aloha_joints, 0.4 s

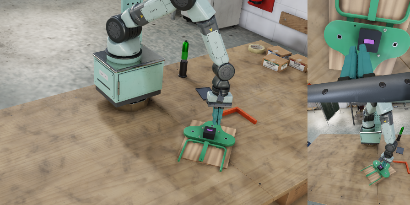R joints -14 50 15 108 -45 26 -81, 440 151 851, 11 -8 -99, -56 -83 1, 6. Camera 1353 -860 1736, -68 51 -52, 57 82 5
[-0.246, 0.865, 0.259, 1.890, -0.782, 0.453, -1.413, 0.06]

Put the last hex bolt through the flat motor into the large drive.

[0.027, 1.043, 0.476, 1.675, -0.734, 0.619, -1.866, 0.01]
